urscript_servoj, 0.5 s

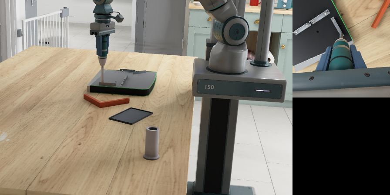R joints 69 35 -33 102 24 51 2, 33 -504 171, 1 1 -100, 91 -42 0, 36. Torso joints 506. Base. Camera 1964 -152 581, -95 -8 -29, -10 99 4
servoj([1.2046, 0.6025, -0.5688, 1.7828, 0.4165, 0.8875, 0.0426])
rq_move(171)
set_torso([0.506])
set_base([0.000, 0.000, 0.0000])

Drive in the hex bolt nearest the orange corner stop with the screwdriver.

servoj([1.1965, 0.5852, -0.5794, 1.7787, 0.4033, 0.9050, 0.0515])
rq_move(195)
set_base([0.000, 0.000, 0.0001])
